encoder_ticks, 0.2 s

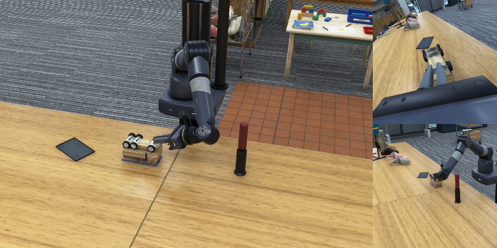R joints -24 66 56 -53 103 132, 571 39 112, -13 -92 -37, -99 14 1, 10. Torso joints 430. Base. Camera 2003 548 1120, -82 -23 -53, -27 96 1
1772,2803,2680,1440,3218,3552,10,430,0,0,2048

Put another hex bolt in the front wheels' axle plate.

1786,2778,2682,1449,3221,3488,10,430,0,0,2048
